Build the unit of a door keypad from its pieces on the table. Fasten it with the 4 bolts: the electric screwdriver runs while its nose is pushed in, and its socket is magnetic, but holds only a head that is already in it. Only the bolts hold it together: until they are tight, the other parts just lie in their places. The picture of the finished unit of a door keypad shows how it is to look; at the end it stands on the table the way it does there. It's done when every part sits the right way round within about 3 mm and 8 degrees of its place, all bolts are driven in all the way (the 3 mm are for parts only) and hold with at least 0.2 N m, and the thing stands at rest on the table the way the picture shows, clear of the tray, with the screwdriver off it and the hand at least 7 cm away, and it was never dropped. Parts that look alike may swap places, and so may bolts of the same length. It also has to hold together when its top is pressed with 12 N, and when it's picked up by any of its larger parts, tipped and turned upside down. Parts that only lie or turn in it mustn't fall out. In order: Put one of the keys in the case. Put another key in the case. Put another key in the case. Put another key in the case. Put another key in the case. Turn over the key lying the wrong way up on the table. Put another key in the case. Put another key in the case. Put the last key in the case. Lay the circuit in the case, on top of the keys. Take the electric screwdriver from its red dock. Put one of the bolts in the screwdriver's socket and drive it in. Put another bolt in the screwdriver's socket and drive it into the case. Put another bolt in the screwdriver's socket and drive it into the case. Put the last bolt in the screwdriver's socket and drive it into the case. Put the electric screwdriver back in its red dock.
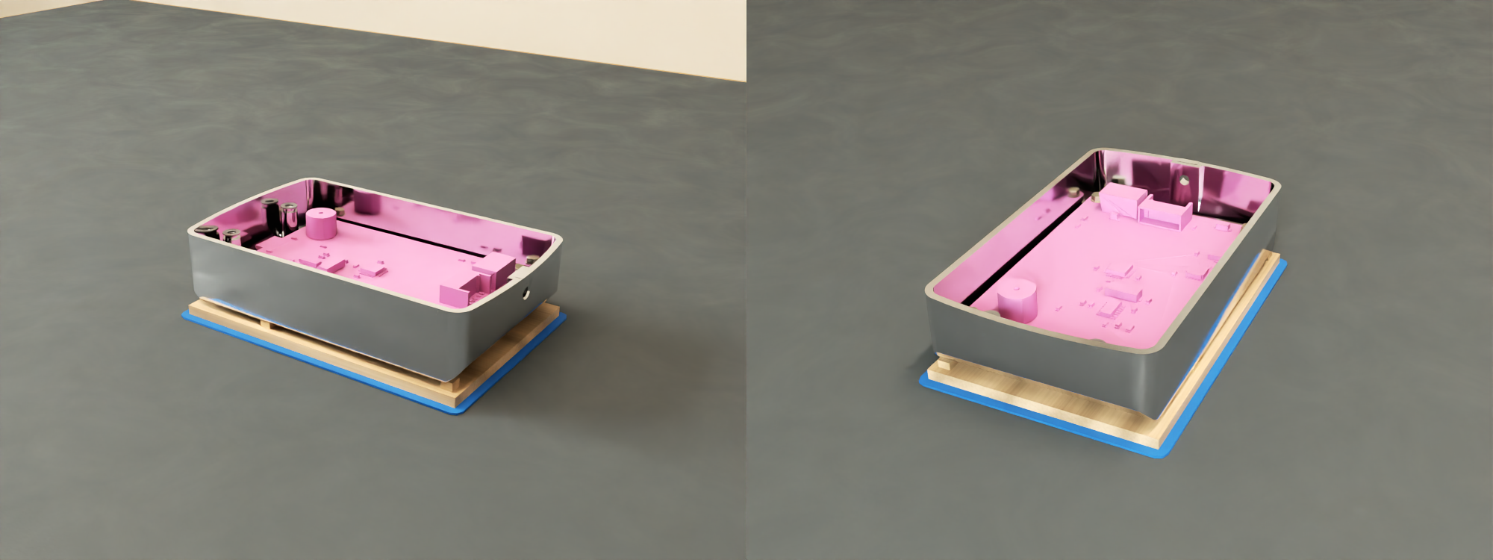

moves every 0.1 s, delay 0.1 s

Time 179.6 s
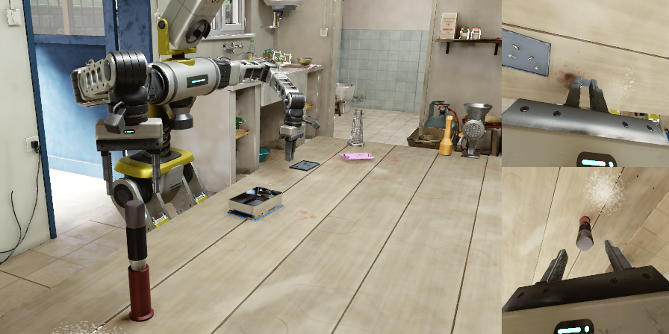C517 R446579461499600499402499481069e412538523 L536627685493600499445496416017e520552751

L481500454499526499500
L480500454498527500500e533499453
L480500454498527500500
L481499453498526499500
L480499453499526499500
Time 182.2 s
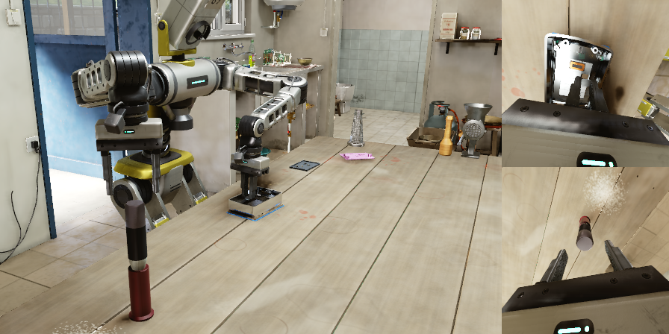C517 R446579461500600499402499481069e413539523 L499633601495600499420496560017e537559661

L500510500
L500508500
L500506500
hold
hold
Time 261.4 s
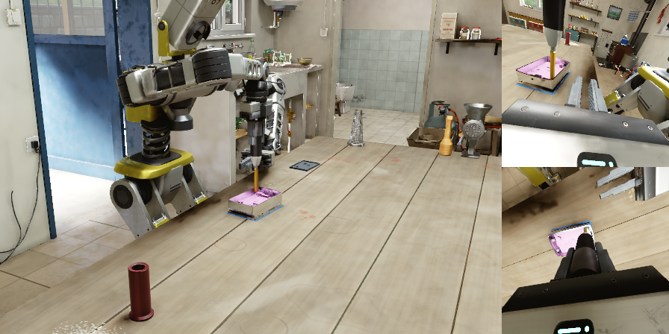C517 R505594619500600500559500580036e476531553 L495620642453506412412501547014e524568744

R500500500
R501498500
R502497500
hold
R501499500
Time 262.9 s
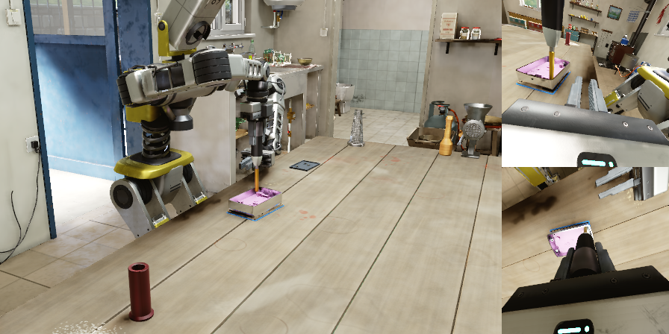C517 R505594619501600501559499581036e476531552 L495620642453506412412501547014e524568744

hold
hold
hold
hold
hold
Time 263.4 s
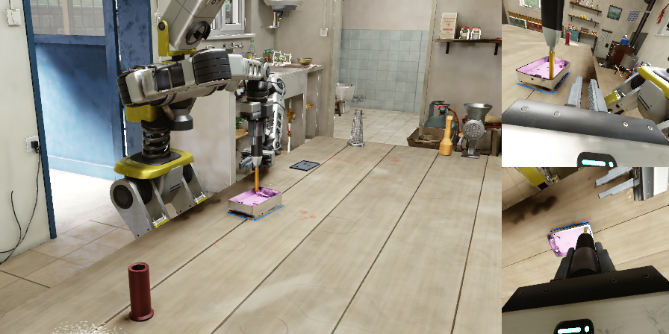C517 R505594619501600501559499581036e476531552 L495620642453506412412501547014e524568744

hold
hold
hold
hold
hold
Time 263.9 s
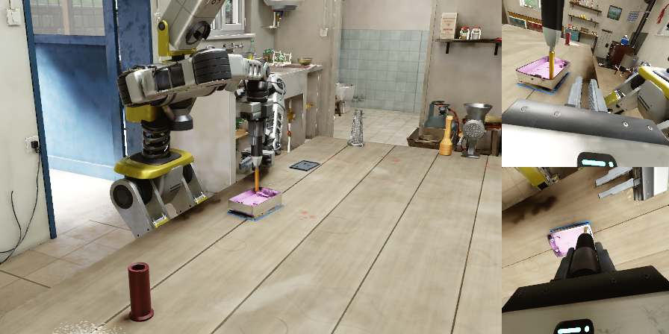C517 R505594619501600501559499581036e476531552 L495620642453506412412501547014e524568744

hold
hold
hold
hold
hold
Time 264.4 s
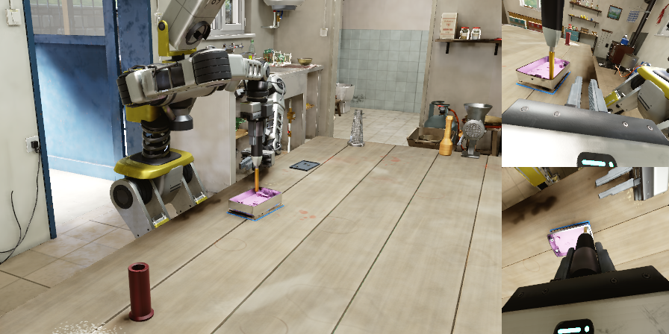C517 R505594619501600501559499581036e476531552 L495620642453506412412501547014e524568744

hold
hold
hold
hold
hold
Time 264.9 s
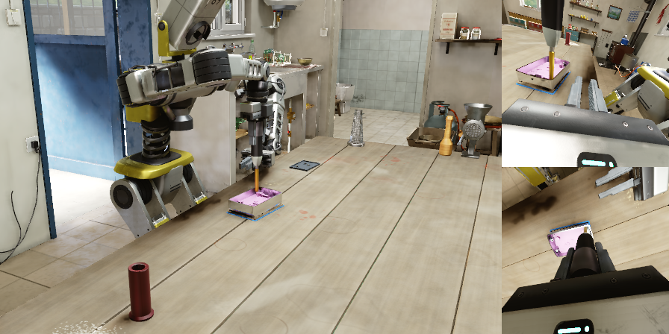C517 R505594619501600501559499581036e476531552 L495620642453506412412501547014e524568744

hold
hold
hold
R499499499
R500496499
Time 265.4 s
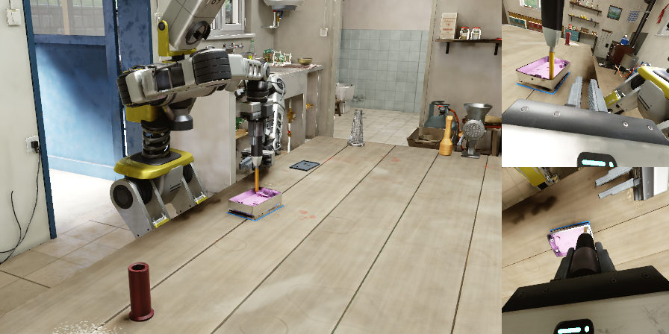C517 R505594619501600501559499581036e476531552 L495620642453506412412501547014e524568744

R500497499
R501497499
hold
hold
hold
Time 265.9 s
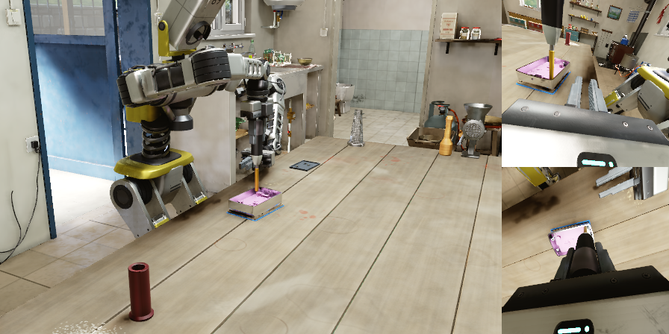C517 R505593618500600501559499581036e476531552 L495620642453506412412501547014e524568744

hold
L500500500
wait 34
R499500500
R498500500
hold
hold
R500499500
hold
hold
hold
hold
hold
hold
hold
hold
R500500500
R500501500
hold
R500502500
hold
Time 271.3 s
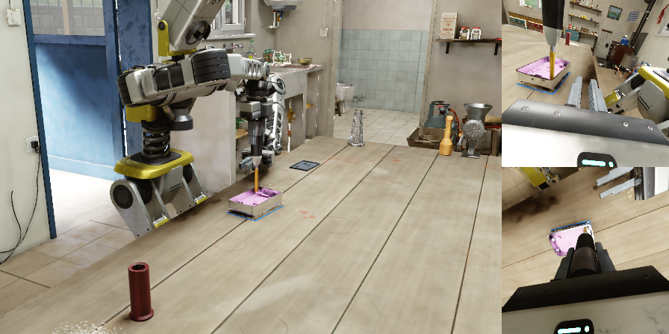C517 R505594618500600501559499581036e476531552 L495620642453506412412501547014e524568744

R499503500
hold
hold
R500502500
hold
hold
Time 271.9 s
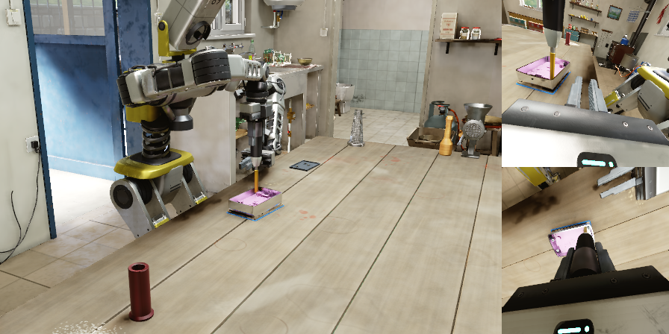C517 R505595618500600501559499581036e476531552 L495620642453506412412501547014e524569744

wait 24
R500499500
R500501500
R500502501
R500504501
R500506500
R500506500
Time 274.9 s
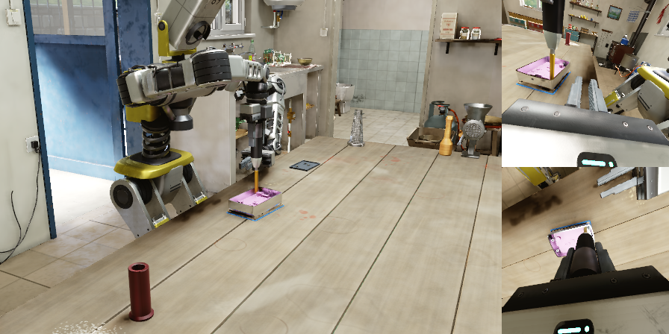C517 R505596618500600500559500581036e476532552 L495620642453506412412501547014e524568744

R500506500
R500506501
hold
R500506500
hold
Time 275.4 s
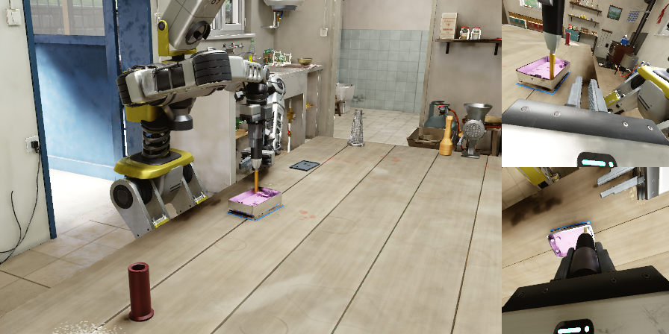C517 R505596618500600500559500581036e477532552 L495620642453506412412501547014e524568744

hold
hold
hold
hold
hold
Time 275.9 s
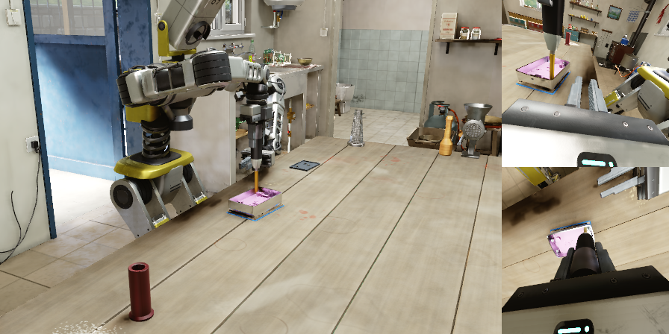C517 R505596618500600500559500581036e476532552 L495620642453506412412501547014e524568744

hold
hold
hold
hold
hold
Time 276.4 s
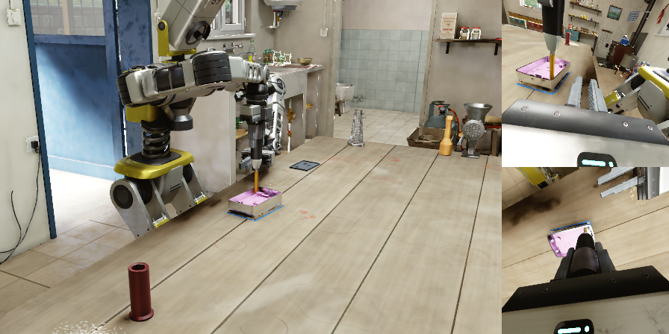C517 R505596618500600500559500581036e476532552 L495620642453506412412501547014e524568744

hold
hold
hold
hold
hold
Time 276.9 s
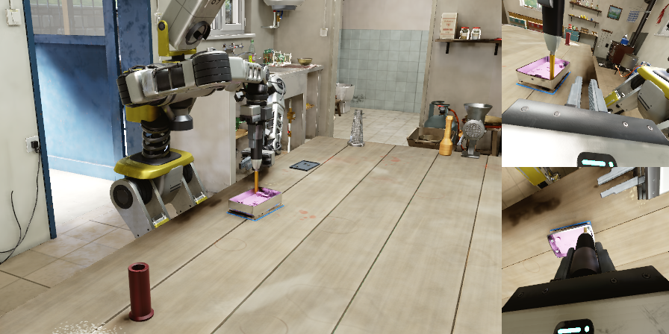C517 R505597618500600500559500581036e476532552 L495620642453506412412501547014e524568744

L502500503
R499506500 L508500515
R499507500 L516500527501501499503
R500508501 L524502536506502495500
L530504539511504490497
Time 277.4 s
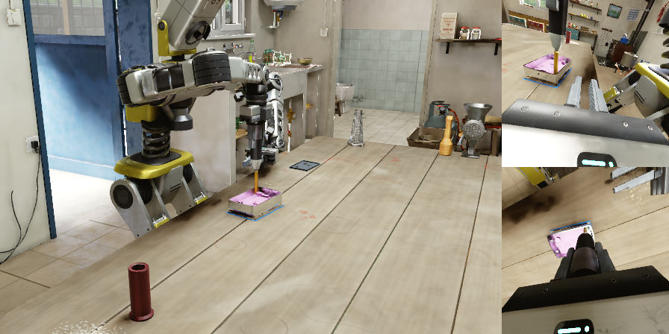C517 R505597618501600500559499581036e476532552 L500620650453508412412501548017e522565748

R500507500 L534505540516506486500
L535505539518506484500
L537505539519506484500
L537506539520506484500
L538506540520507483500
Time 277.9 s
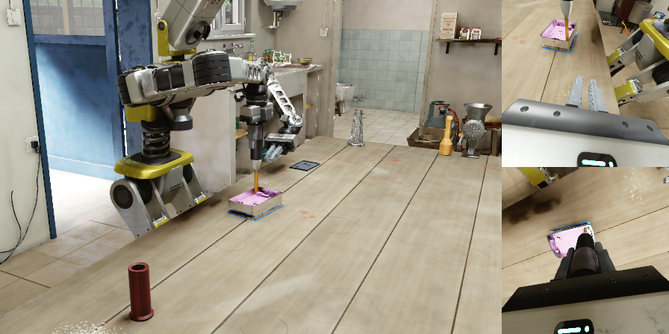C517 R505597618500600500559500581036e477532552 L519623672453547426419509558013e511554758

L539505541520507483503
L540504541520506483500
L540504541519507483494
L540504541519507483500
L540504542520507483500
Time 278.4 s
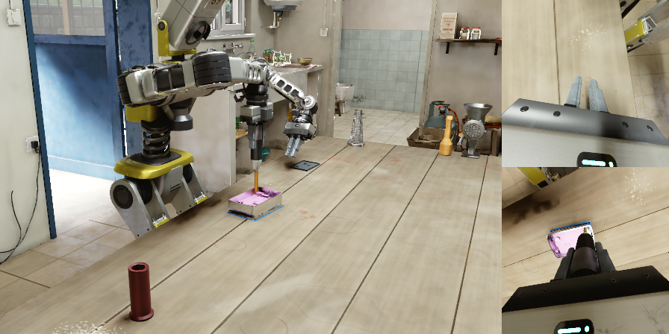C517 R505597618500600500559500581036e477533552 L540625695467583455429510570010e507551761

L541505542521507482500
L540507541521507482500
L535514536519506484500
L529521529516506486500
L519525519512505490500
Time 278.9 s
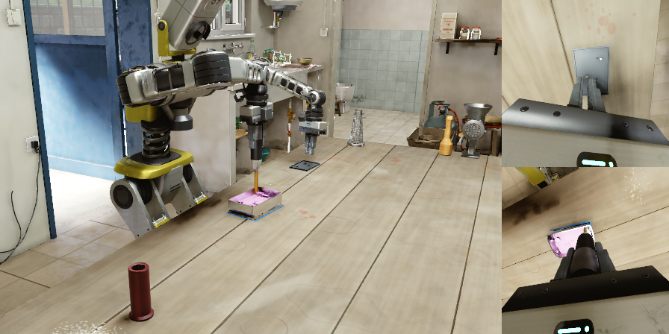C517 R505597618500600500559500581036e477532552 L561630716493599491440503580010e508551760

L510523509507503494500
L504514502
hold
hold
hold
L500500500
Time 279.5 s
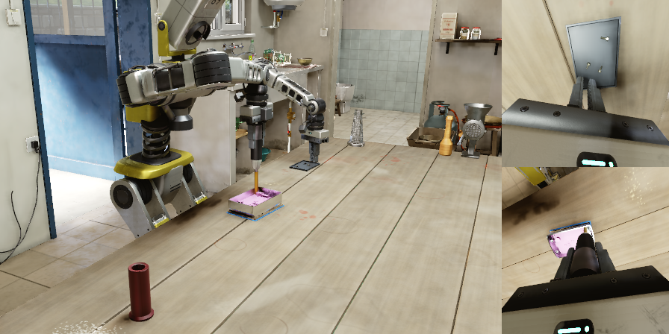C517 R505597618500600500559500581036e477532552 L565637720501600500443501582010e511552758

hold
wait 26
R499499500 L496503496
R499490500 L490507492
R500480501 L490509492
R500472501 L494510496
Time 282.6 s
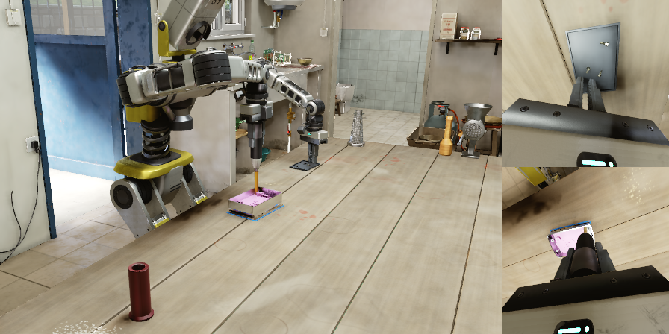C517 R505595618501600500559499581036e476532552 L563639718501600500443501582010e511552758

R500473501 L498507499
R500480500
R501488500
hold
hold
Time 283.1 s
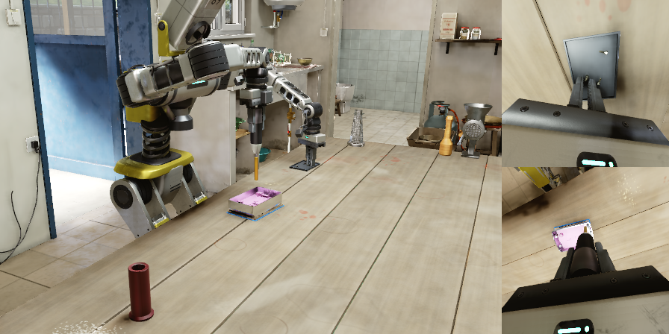C517 R505584618500600501559499580036e474527552 L561641717501600500443501582010e511553758

hold
hold
L499502500500500500497
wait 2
L499503500500500500508
hold
R500499500 L500503499500500500508
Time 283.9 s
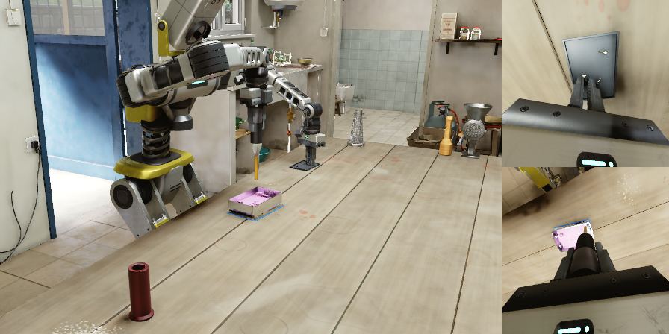C517 R505584618500600501559499581036e475527552 L561641718501600500443501582008e511553758

hold
L501502499500500500508
hold
L501502499499500500508
L500502499499500500508
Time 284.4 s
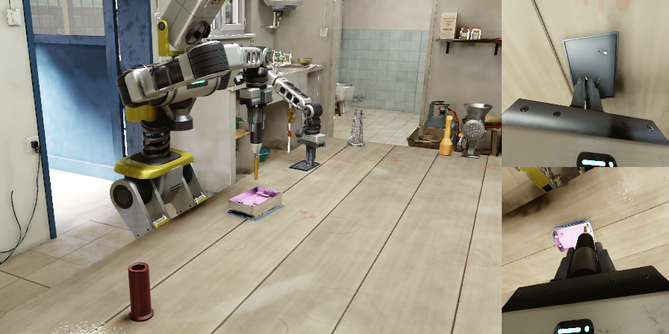C517 R505584618500600501559499581036e474527552 L561641718500600500443500582004e511553758

L500502499500500499508
L500502499500500499508
hold
hold
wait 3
R498495506 L500495499
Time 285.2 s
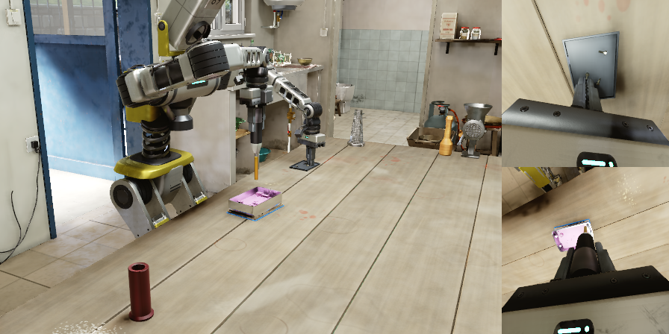C517 R505584618500600501559499580036e474527552 L561641717501600500443500582003e511553758

R494489517 L500482499500500500508
R489483526 L500467500
R487479532 L499458499
R487479533 L494456494496499503500
R487479533 L486458486490497509500
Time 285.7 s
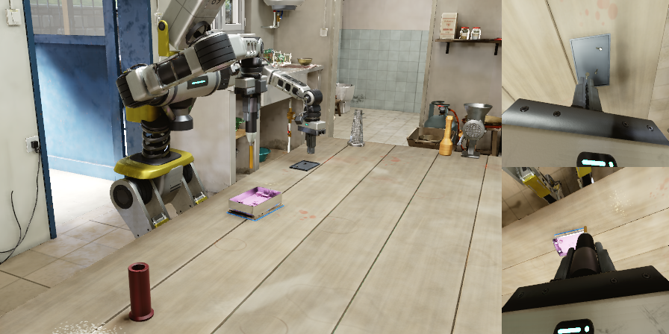C517 R500576630500600501559499581036e478522559 L561626717501600499443501582002e507550760

R487481530e504483526 L478465477485495514500
R490484524 L472476469482494516500
R494489516 L467485463481494517500
L464491461482494516500
R499499501 L464495460482494516500
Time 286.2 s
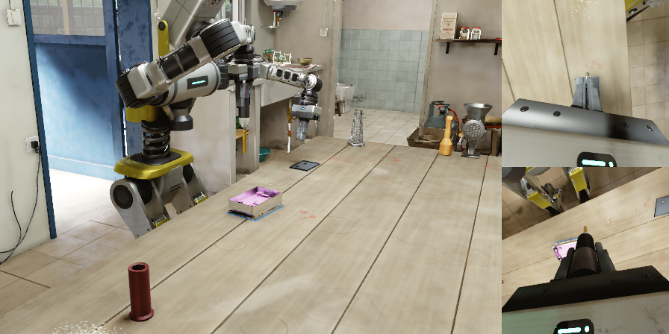C517 R495569643500600501559499581036e480515572 L546611702477592470434508575002e503549762

L464496460482494516500
L464497461482495515500
L464497461482494515500
L464497461482494515500
L465497462482494515500
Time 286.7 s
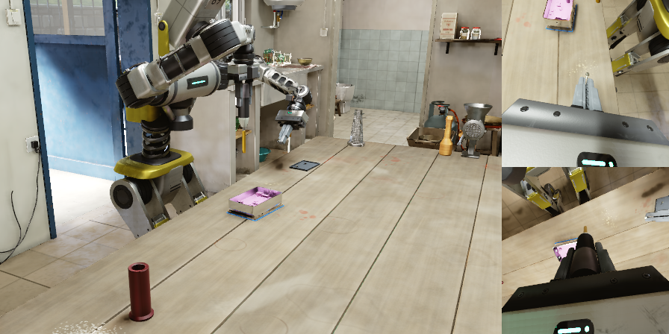C517 R495569643500600501559499581036e480515572 L526609680458568439424510564002e502549763

L466500463482494516500
L467504464482494516500
L470509467482494515500
L474514470483494514500
L478519474485495513500e530520480
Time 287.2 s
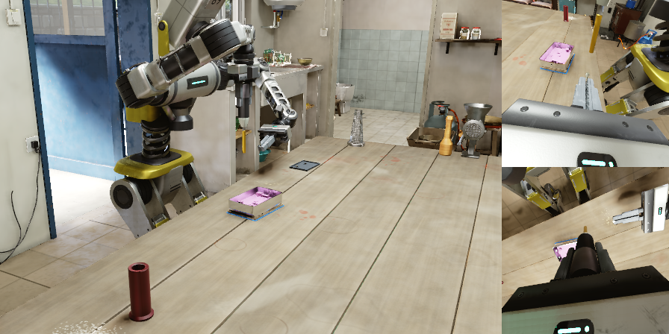C517 R495569643500600501559499581036e480515572 L508611661451530418416506553002e508552760

L481521476487495512500
L483518477491496509500
L483513476495498505500
L485507475498499502500
L487503477
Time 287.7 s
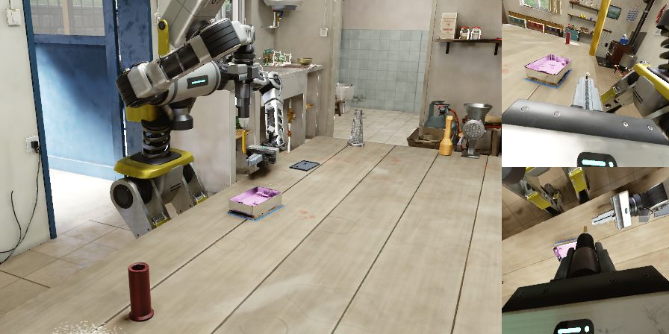C517 R495569643500600501559499581036e480515572 L498620648453506412412501547002e521565749

L491501484e508507490
L496500493
hold
hold
hold
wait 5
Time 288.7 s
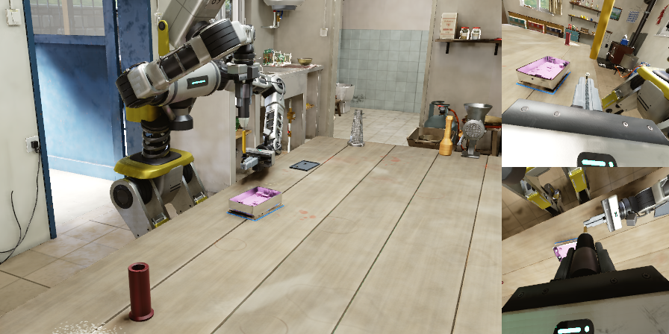C517 R495569643500600501559499581036e480515572 L495620642453506412412500547002e524568744

hold
R500505500
R499512499
R499514499
R499511500
R500508500
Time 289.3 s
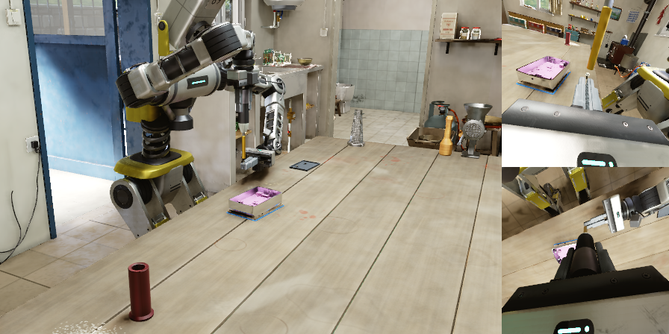C517 R495574643500600501559499580036e481517571 L495620642453506412412500547002e524568744

R500505500
R500505500
R500507500500501500500 L499498500499500500500
R500506500500515500500
R500502500500534500500 L500499500
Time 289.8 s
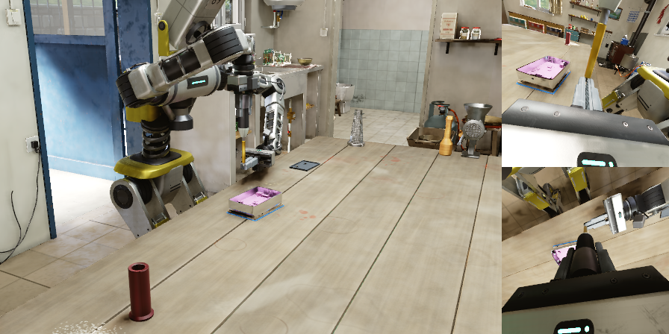C517 R495578643500600501562499578036e482518571 L495620642453506412412501547003e524568744

R500501500500545500500e492484503
R500501499500546500500
R499500499500516500500
R499500499500476500500
R499501499499454500500
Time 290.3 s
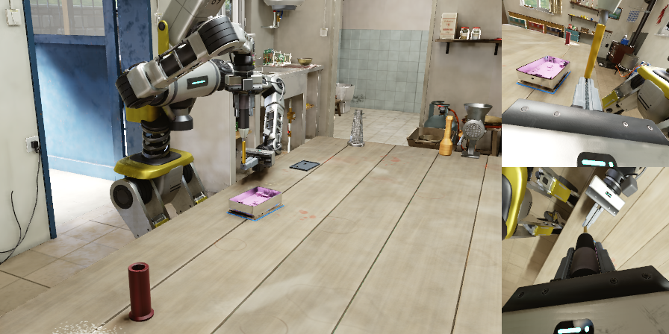C517 R495578643501600501592499538036e479513572 L495620642453506412412501547002e524569744

R500501499499449501500
R500501499500449501500e507516498
R500501499500449500500
R500501500500449500500
R500500501499453500500
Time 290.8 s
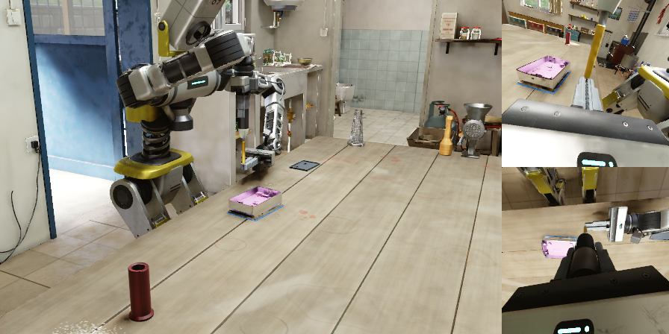C517 R495578642500600501523499597036e483521570 L495620642453506412412501547002e524569744

R501500501500484500500
R501500501500523500500e498492501
R500500501500544500500
R500499502500550500500
R500500501500551500500e492484502
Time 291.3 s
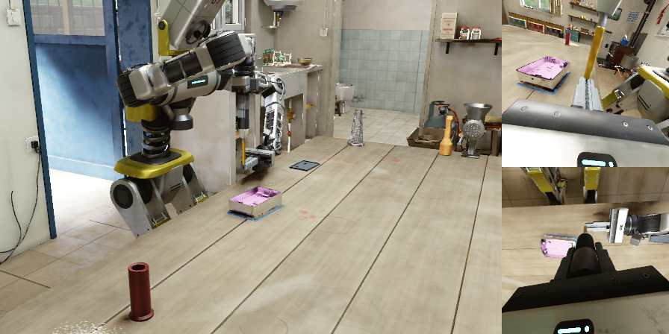C517 R495578643500600500538500592036e484522571 L495620642453506412412501547002e524568744

R500499501501550500500
R499499500501550499500
R500499500500548499500
R500500500501516500500
R500500500501477500500e504507498
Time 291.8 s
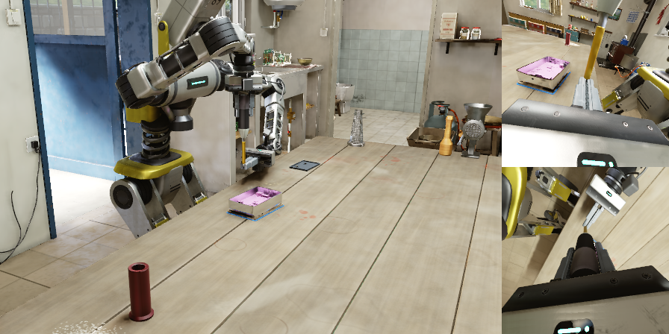C517 R495578643500600500595499530036e480513573 L495620642453506412412501547002e524569745

R499500500500472500500
R500500500500487500500
hold
R500499500
hold
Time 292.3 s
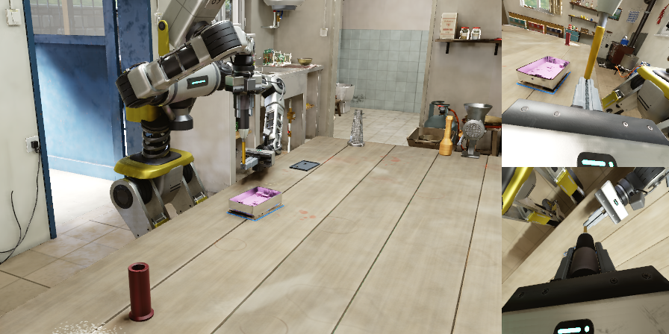C517 R495578643500600501583499556036e481516572 L495620642453506412412501547002e524568744

L500500500500500500514
L500500500500500500512
hold
hold
R500495498500499500500
R502485492500497500500
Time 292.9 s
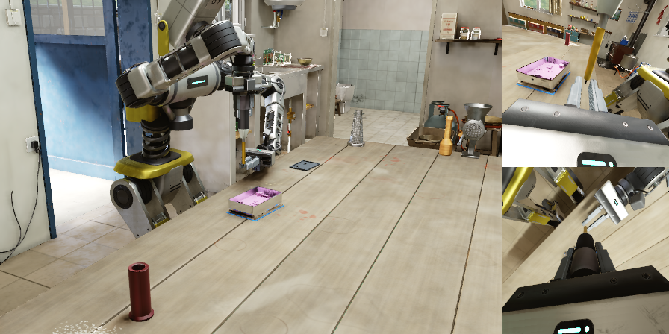C517 R495578643500600501583499556036e481516572 L495620642453505412412501547014e524568744

R504481480500495500500
R506488464501493500500
R507496451501492500500
R508499446500493501500
R508501448499493501500e477512463
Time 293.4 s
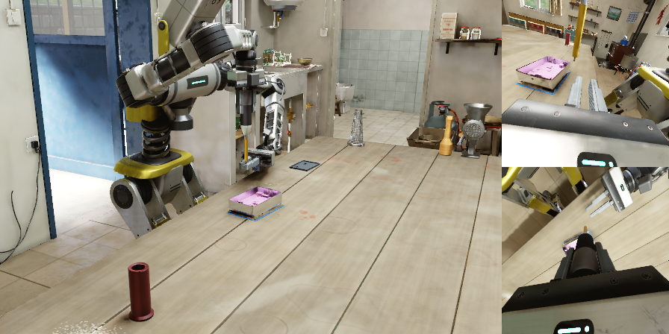C517 R497573628500600502577499564036e475518558 L495620642453505412412501547014e524568744

R508505452499492500500
R508510455500493500500
R507515458500493500500
R506518460499493500500
R505519461499494500500
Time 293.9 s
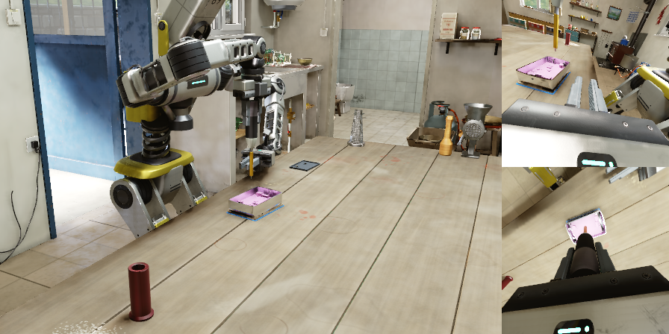C517 R501577602500600501567499574036e462527540 L495620642453506412412501547014e524568744

R505518463500494500500e479514483
R504515469500495500500
R503510479500497500500
R502504490
hold
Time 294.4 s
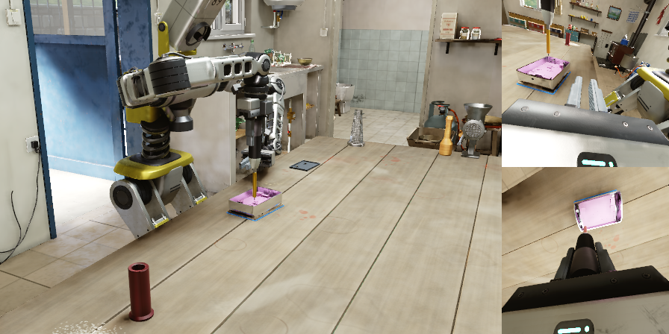C517 R503587584500600501559499580036e453535532 L495620642453506412412501547014e524569745

hold
hold
hold
hold
hold
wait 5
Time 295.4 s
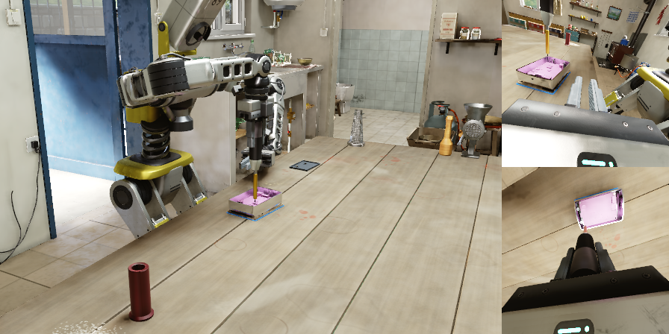C517 R503587583500600501559499580036e453535532 L495620642453506412412501547014e524569745

R500502500
R501507500
R501510500
R500509501500499500500
R500506501
R500504500
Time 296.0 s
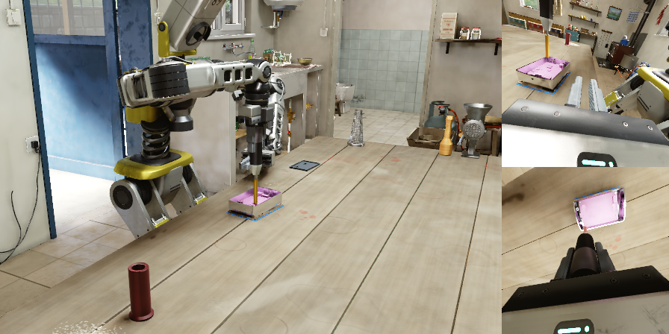C517 R504591583500600501559499581036e453537532 L495620642453506412412501547014e524569745

R500503500
R500502500
R500501500
R500501500
R500501500
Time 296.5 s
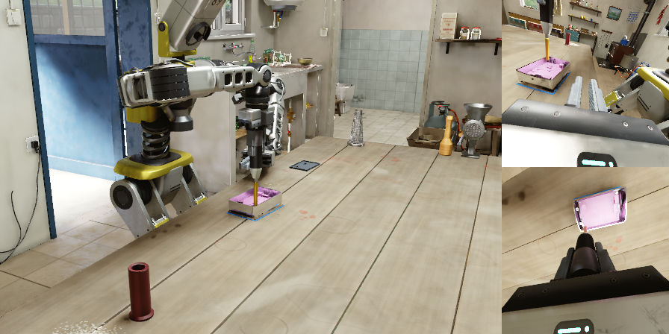C517 R504593583500600501559500581036e453538531 L495620642453506412412501547014e524569745

hold
R500500501
R500501501
hold
hold
